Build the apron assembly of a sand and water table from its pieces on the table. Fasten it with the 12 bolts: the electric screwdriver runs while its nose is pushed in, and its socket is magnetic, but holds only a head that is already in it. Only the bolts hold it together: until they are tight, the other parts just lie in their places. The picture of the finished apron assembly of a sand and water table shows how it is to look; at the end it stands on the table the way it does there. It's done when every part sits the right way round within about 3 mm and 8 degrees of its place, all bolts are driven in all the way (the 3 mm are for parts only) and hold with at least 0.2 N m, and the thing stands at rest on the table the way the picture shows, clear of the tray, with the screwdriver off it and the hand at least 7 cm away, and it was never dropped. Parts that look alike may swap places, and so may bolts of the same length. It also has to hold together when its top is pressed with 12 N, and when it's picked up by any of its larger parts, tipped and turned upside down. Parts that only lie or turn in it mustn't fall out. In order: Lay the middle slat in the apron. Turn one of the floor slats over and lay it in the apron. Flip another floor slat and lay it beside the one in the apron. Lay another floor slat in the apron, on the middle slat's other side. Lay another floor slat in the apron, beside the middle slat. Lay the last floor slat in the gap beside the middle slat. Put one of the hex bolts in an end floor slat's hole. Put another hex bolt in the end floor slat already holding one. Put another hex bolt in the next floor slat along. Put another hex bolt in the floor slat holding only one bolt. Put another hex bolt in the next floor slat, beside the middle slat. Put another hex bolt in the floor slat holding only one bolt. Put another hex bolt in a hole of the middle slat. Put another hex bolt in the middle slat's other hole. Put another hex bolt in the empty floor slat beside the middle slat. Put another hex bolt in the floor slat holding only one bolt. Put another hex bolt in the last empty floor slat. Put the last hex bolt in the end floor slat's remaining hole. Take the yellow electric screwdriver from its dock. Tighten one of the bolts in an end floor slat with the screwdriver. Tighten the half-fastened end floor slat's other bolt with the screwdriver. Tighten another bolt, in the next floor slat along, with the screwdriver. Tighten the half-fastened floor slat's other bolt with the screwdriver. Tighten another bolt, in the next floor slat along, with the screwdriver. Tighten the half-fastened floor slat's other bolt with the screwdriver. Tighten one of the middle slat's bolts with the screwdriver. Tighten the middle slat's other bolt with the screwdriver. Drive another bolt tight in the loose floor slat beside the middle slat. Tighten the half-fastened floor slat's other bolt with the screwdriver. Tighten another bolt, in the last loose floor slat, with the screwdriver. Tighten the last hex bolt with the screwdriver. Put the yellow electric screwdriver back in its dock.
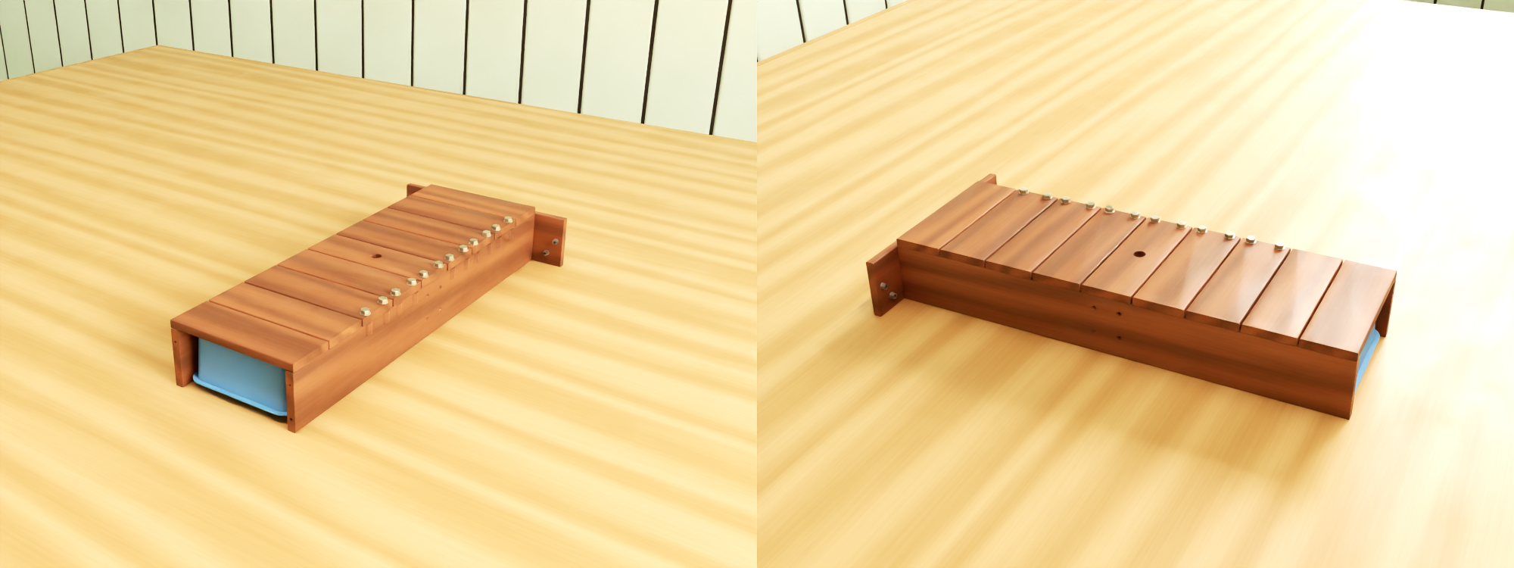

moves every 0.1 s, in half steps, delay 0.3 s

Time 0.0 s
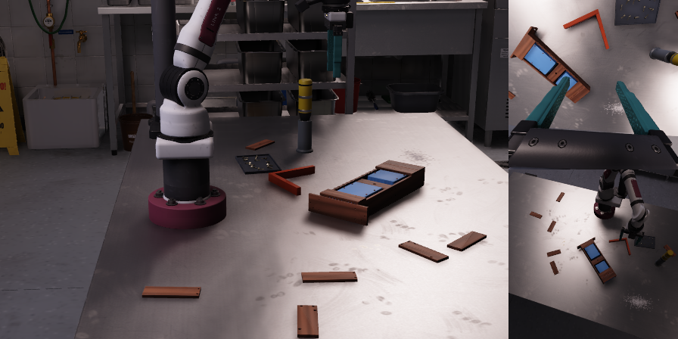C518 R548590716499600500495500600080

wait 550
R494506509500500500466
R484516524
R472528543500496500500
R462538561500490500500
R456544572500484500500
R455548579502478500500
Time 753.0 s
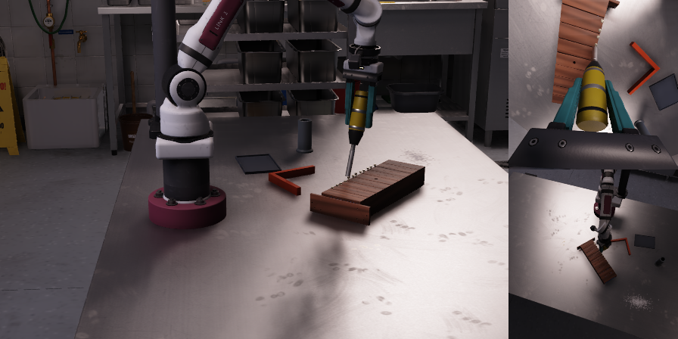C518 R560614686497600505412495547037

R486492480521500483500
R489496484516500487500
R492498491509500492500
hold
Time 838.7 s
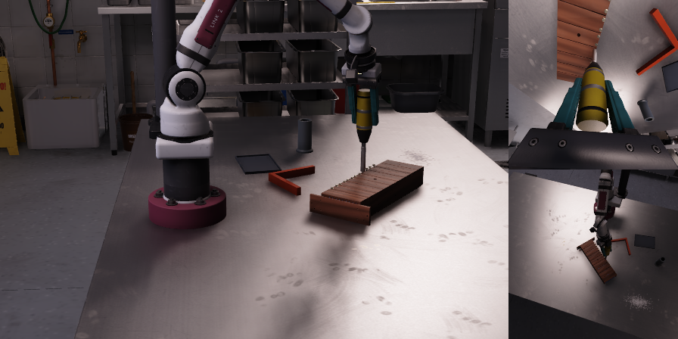C518 R565615693513596526411499546037

hold
R500506500
hold
hold
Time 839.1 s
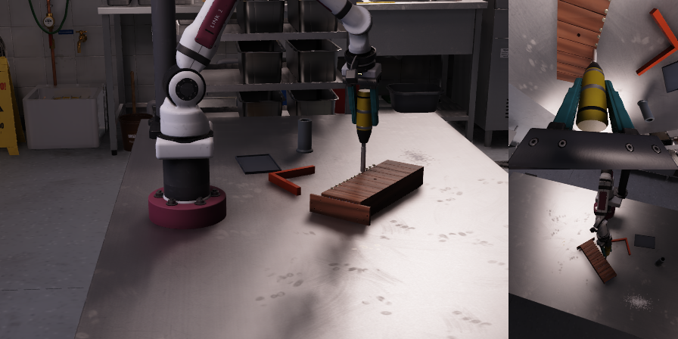C518 R565615693513596526411499546037

hold
hold
hold
hold
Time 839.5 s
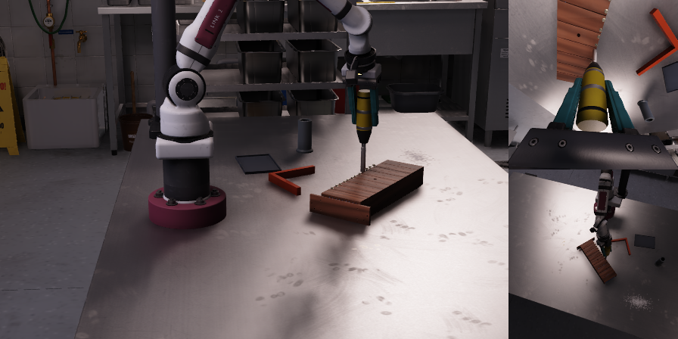C518 R565615693513596526411499546037

hold
hold
hold
R500506502
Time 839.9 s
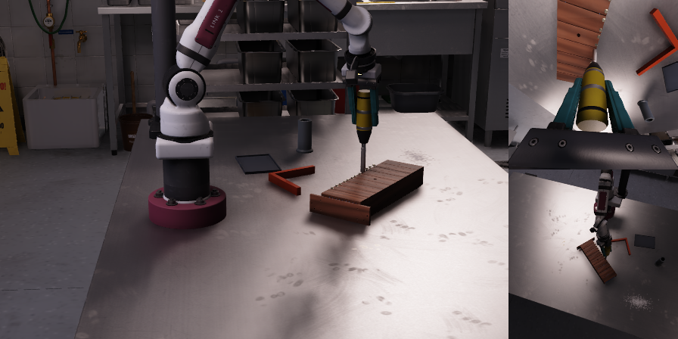C518 R565615693513596526411499546037

hold
hold
hold
hold
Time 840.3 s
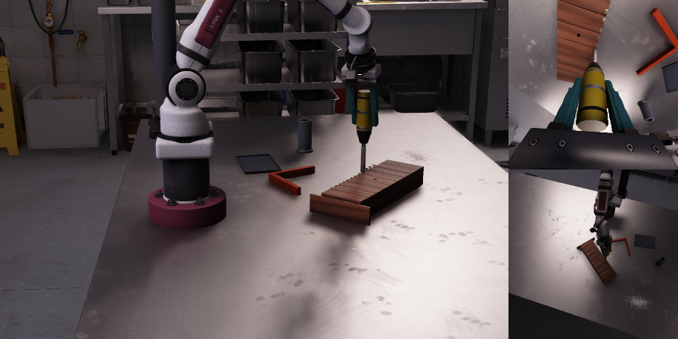C518 R565615693513596526411499546037

hold
hold
R500506500
hold
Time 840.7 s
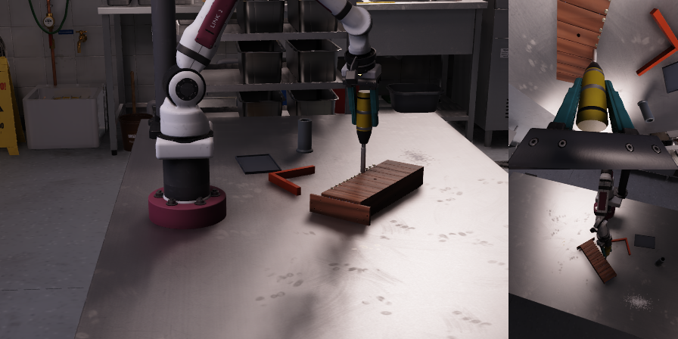C518 R565615693513596526411499546037

hold
hold
hold
R500506500
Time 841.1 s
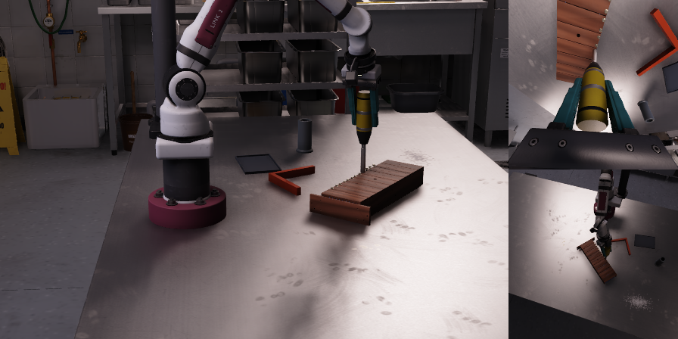C518 R565615693513596526411499546037

hold
hold
hold
hold
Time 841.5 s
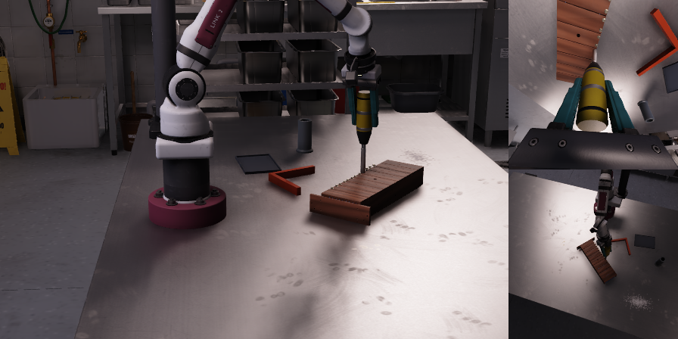C518 R565616693513596526411499545037

hold
R500506502
hold
hold
hold
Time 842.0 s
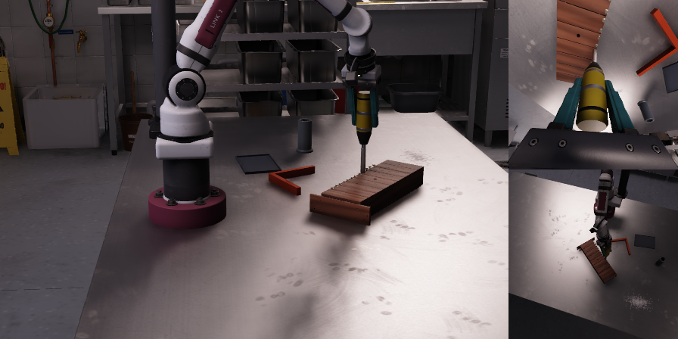C518 R565616693513596526411499546037

hold
hold
hold
hold
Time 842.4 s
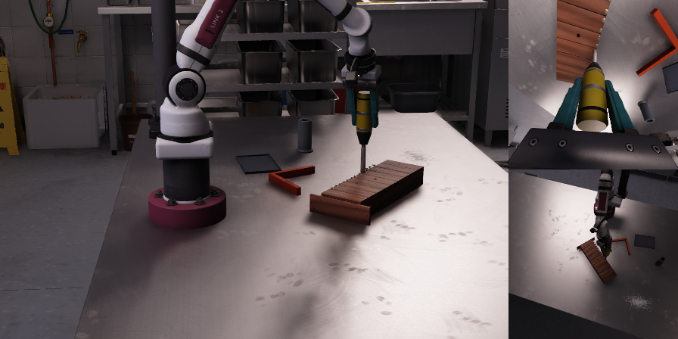C518 R565616693513596526411499546037

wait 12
R502502502500500500500
R503500504496500501500
R508498509493500504500
R511500516488500509500
R519504523482500514500
R525506530479500515500
R527506531479500515500
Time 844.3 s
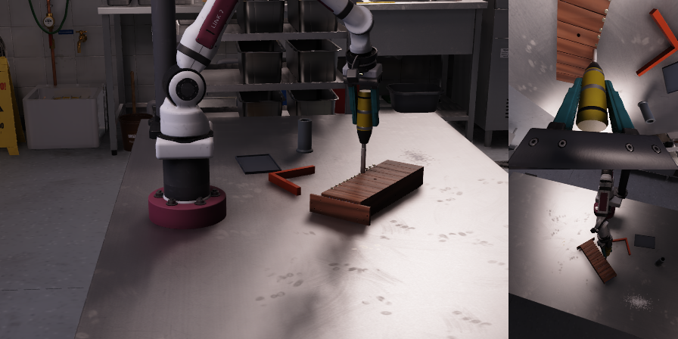C518 R566615694511597523411499546037

R525506530480500512500
R519506523484500511500
R512506518486500509500
R507504513491500506500
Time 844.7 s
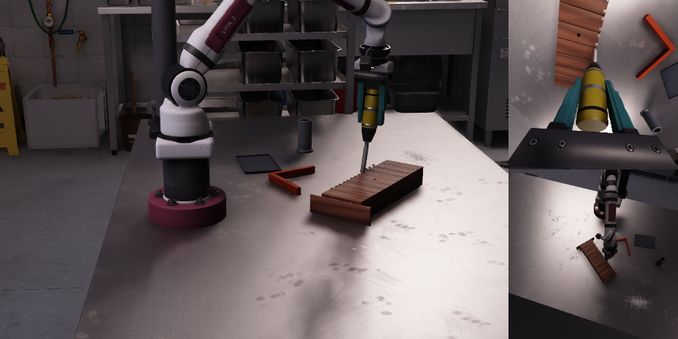C518 R570616699497600505412495547037

R503500505
R502498502500500500500
R502496500
R500492498
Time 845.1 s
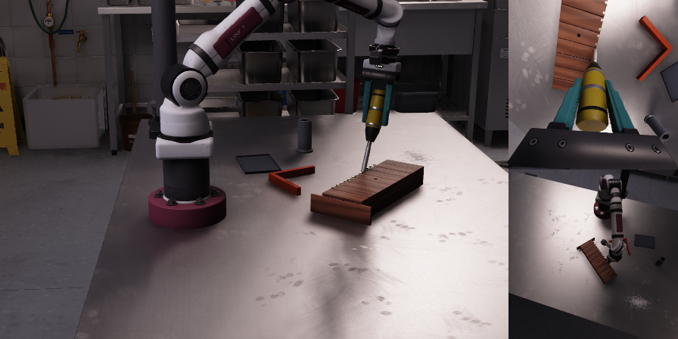C518 R572617703489599494412493548037

R498486498502500498500
R495482497507500494500
R495480495512500491500
R494478489518500486500
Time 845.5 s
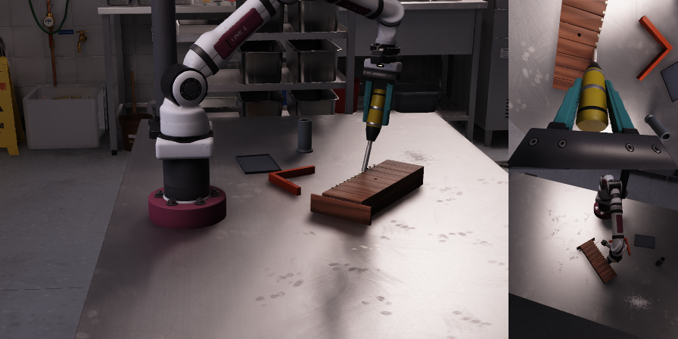C518 R573617703489599494412493548037

R491478488523500483500
R489480484525500481500
R489484484525500481500
R489490484521500483500
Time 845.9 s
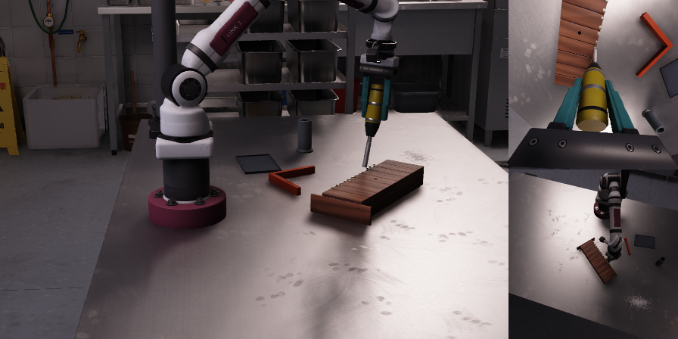C518 R572614702496600502412495547037

R490494484518500488500
R494496489511500492500
R497496495
R498498498
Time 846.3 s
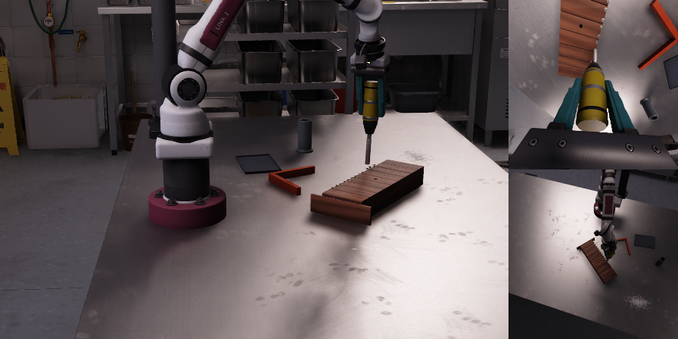C518 R569611699509597520411499546037

hold
hold
hold
hold
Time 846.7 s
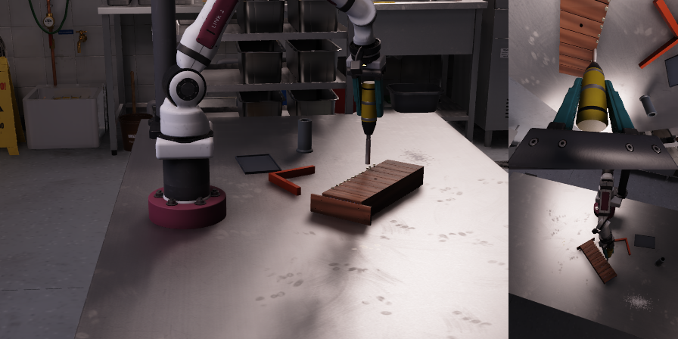C518 R568611697513596525411500546037

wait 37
R500502502
R500506502
R500506502
R500504502
R502504500
R500504500
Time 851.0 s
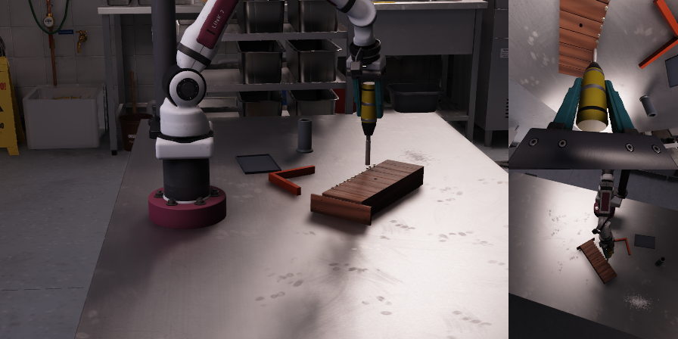C518 R568612698513596525411500546037

R500504500
R500504500
R500504500
R500506500
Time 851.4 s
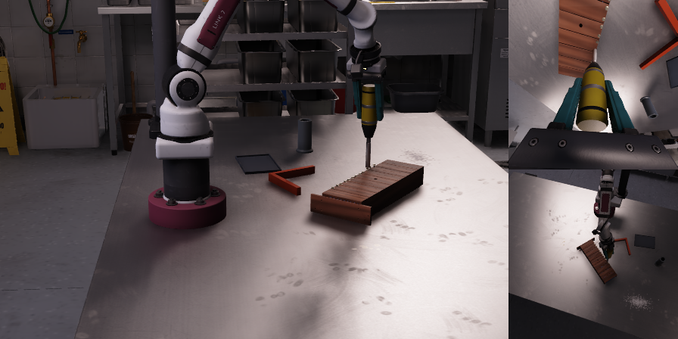C518 R569613698513596525411500546037

R500508502
R500508500
R500508500
R500508500
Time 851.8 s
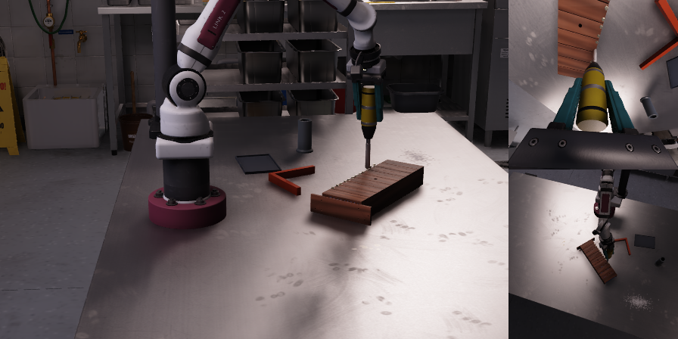C518 R569614698513596525411500546037

hold
hold
hold
hold
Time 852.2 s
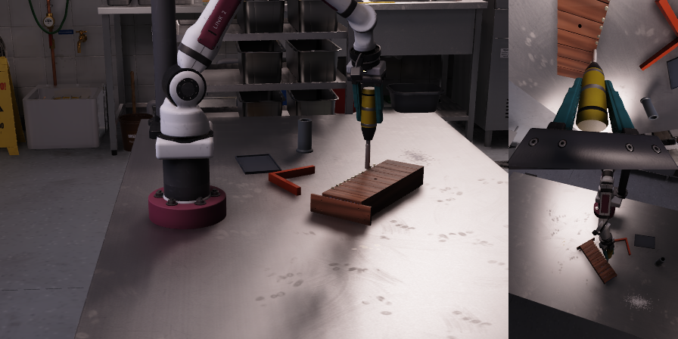C518 R569614698513596525411500546037

hold
hold
hold
hold
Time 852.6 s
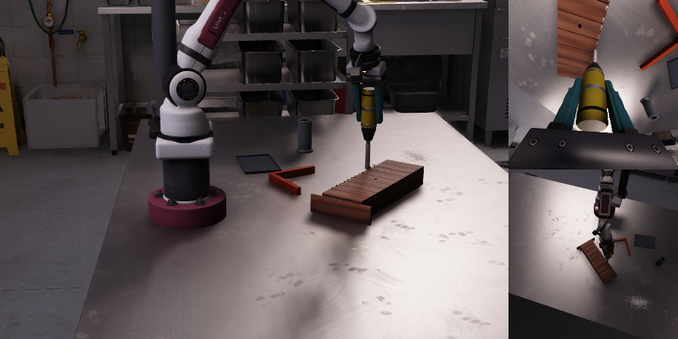C518 R569615698513596525411500546037

hold
hold
hold
hold
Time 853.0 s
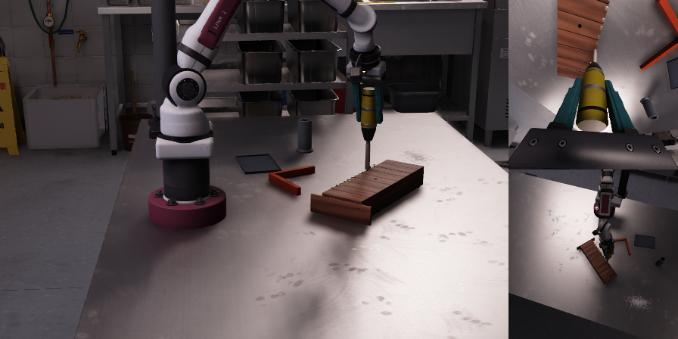C518 R569615698513596525411500546037

hold
hold
R500506500
hold
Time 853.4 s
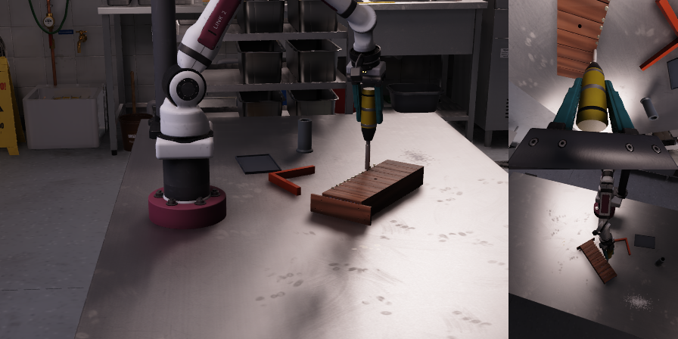C518 R569615698513596525411500546037

hold
hold
hold
hold
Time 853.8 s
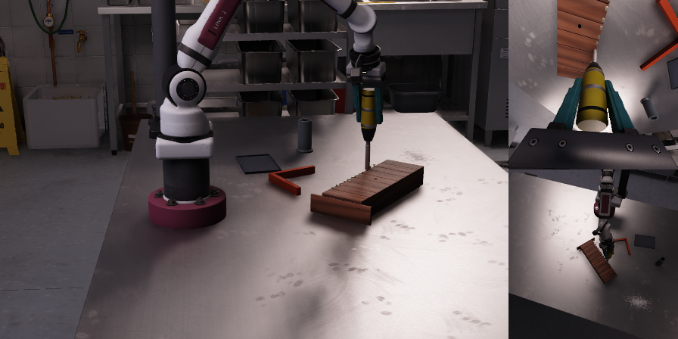C518 R569615698513596525411500546037

hold
R500506502
hold
hold
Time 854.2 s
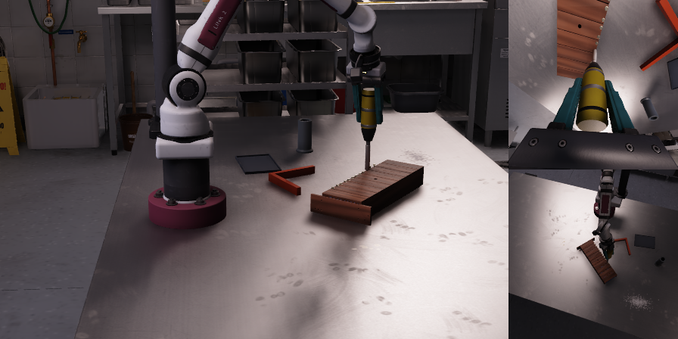C518 R569615698513596525411500546037

R500504500
hold
R500506500
hold
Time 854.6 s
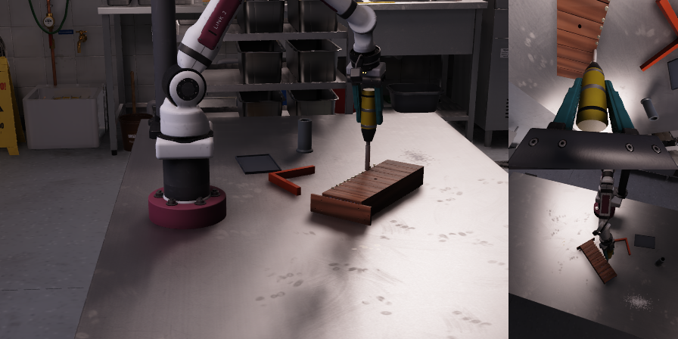C518 R569615698513596525411500546037

hold
hold
hold
hold
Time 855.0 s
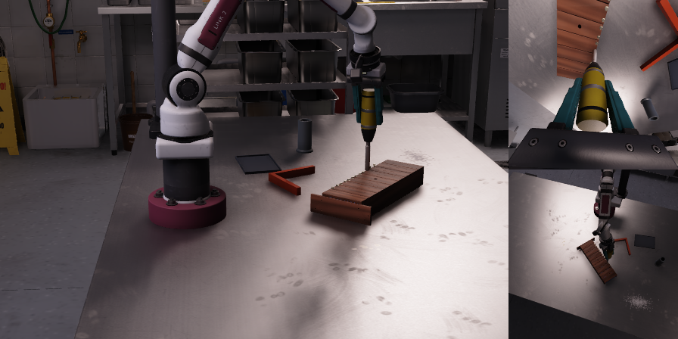C518 R569615698513596525411500546037

hold
hold
R500506500
hold
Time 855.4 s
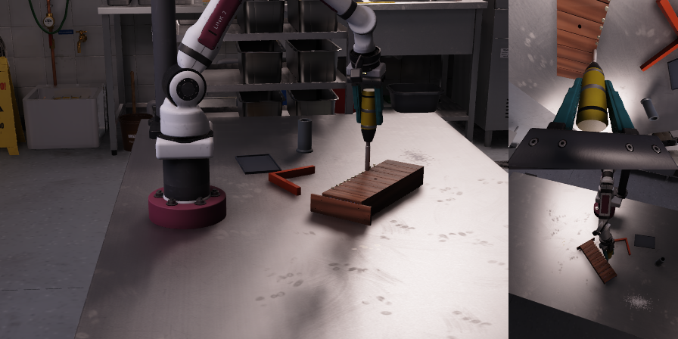C518 R569615698513596525411500546037

hold
hold
hold
hold
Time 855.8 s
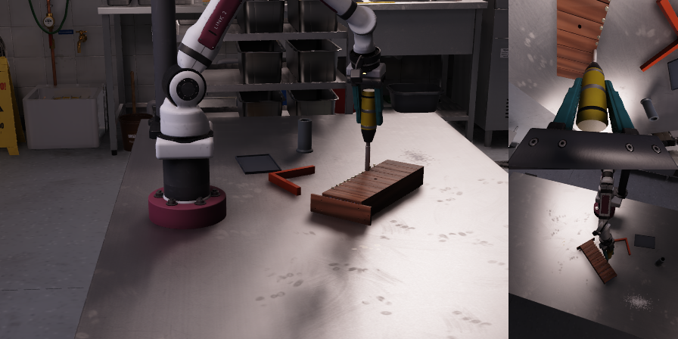C518 R569616698512596525411500546037

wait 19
R500504502
R502500502498500500500
R508500509493500506500
R516502517486500511500
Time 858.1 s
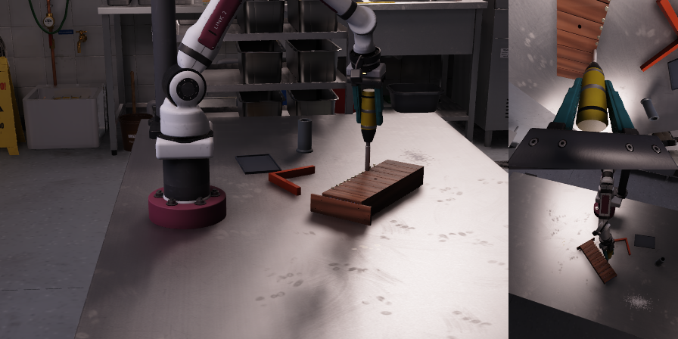C518 R569616698513596525411500546037

R519506525480500514500
R523508530479498515500
R523508532480498514500
R522508528482500514500
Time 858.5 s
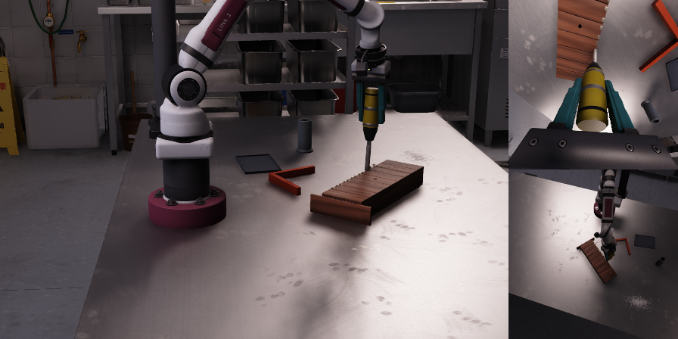C518 R570615700505599516412497547037

R519508523486500509500
R516506517487500507500
R513504512493500504500
hold
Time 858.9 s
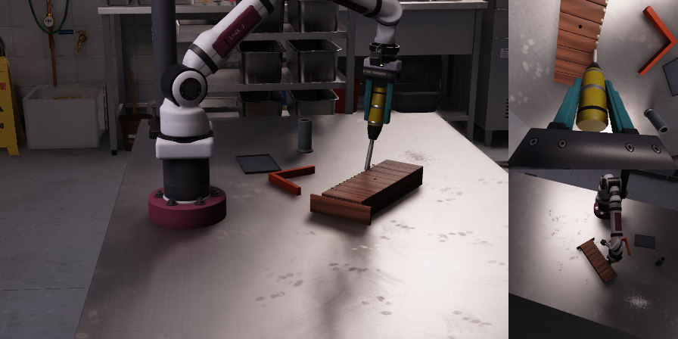C518 R574617705492600499412493547037

R502498502
R502496500502498498500
R502490500502498498500
R500486498504500497500
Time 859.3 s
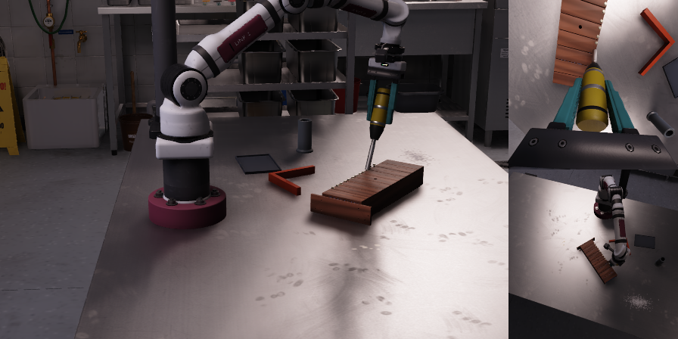C518 R576617707488599493412493548037

R495482495509500494500
R492478491514500489500
R491476488519500484500
R489478484523500483500
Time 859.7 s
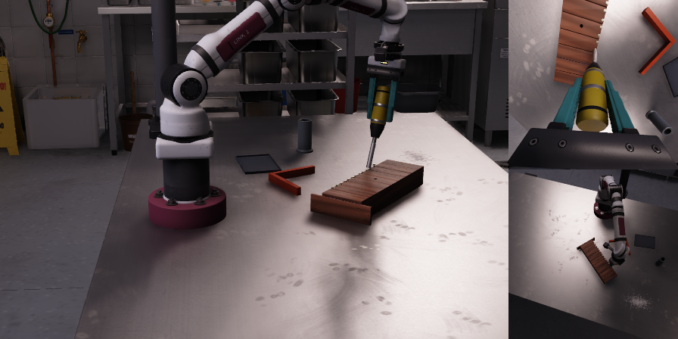C518 R576616707490599495412494547037

R486482482525500483500
R486486480525500481500
R486490482521500483500
R489494486516500489500
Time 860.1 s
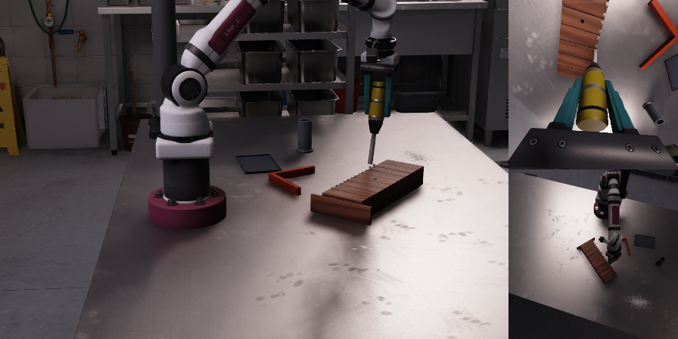C518 R574612704502599510411497546037

R494496489509500494500
R497498495
hold
hold
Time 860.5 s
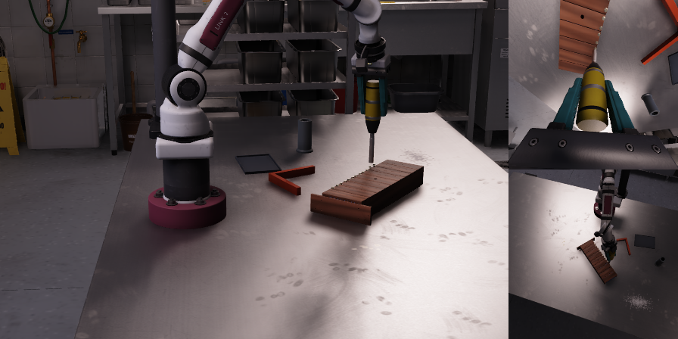C518 R571611701512596525411499546037

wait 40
R498500500
R498504500
R498504500
R500504500
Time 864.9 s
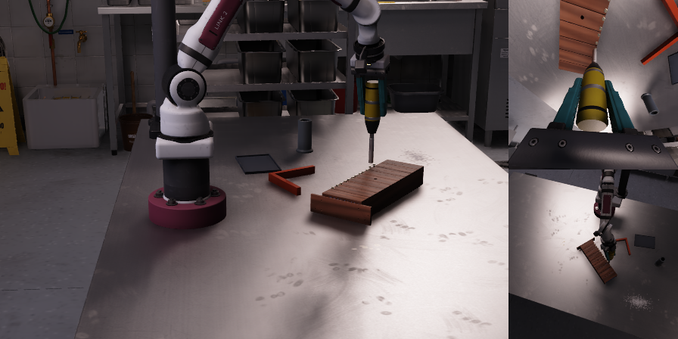C518 R571611701512596525411499546037

R500502498
R500502498
R500502500
R500506500
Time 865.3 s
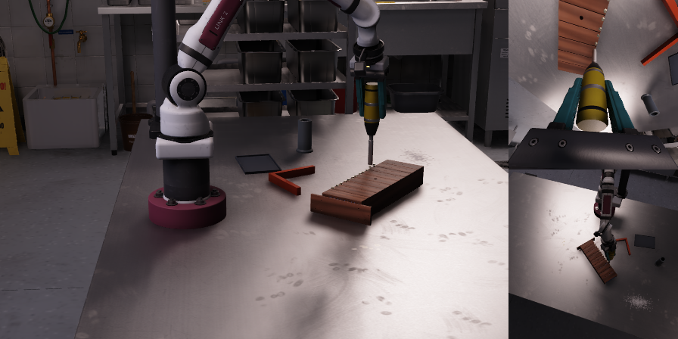C518 R571612701512596525411499546037

R500506500
R500504500
R500504502
R500506502
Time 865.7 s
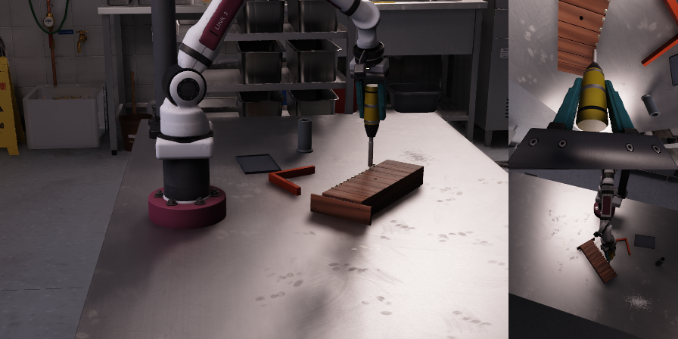C518 R571614701512596525411499546037

R500508502
hold
hold
R500504500
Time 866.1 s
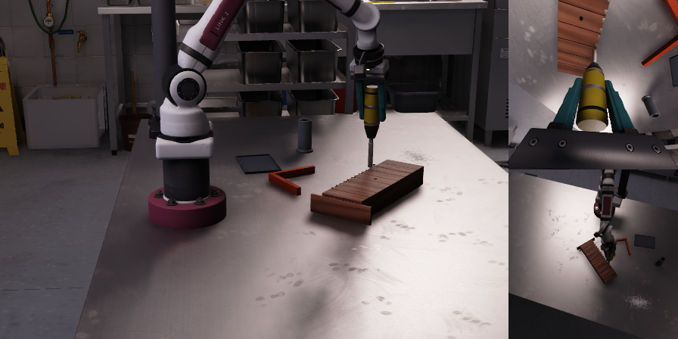C518 R571614701512596525411499546037

hold
hold
R500506500
hold
